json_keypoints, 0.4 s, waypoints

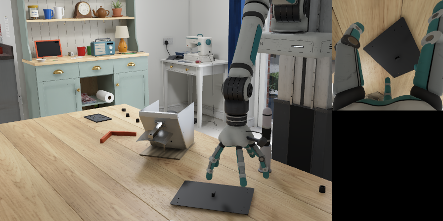R 612 280 97, -1 1 -100, 61 -79 -1, 158, tips 0 -87 147, 113 -37 129, 51 70 147, -51 71 147, -113 -37 129. Base. Camera 1404 1085 571, -54 -80 -24, -83 56 -2
{"arm": {"points": [612.6, 279.1, 217.1, 557.3, 350.3, 97.9, 666.2, 209.4, 96.3], "thumb": [0.0, -87.5, 146.9], "index": [113.1, -36.8, 128.9], "middle": [51.0, 70.0, 146.8], "ring": [-51.1, 70.8, 146.9], "little": [-113.1, -36.6, 128.9]}, "base": [0.0, 0.0, 0.000]}

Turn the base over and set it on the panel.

{"arm": {"points": [645.3, 236.4, 210.1, 599.2, 295.8, 90.8, 689.7, 178.6, 89.4], "thumb": [0.0, -73.2, 146.9], "index": [113.0, -36.4, 129.5], "middle": [40.2, 55.9, 146.9], "ring": [-41.5, 56.3, 147.0], "little": [-112.2, -36.5, 130.0]}, "base": [0.0, -0.2, 0.000]}
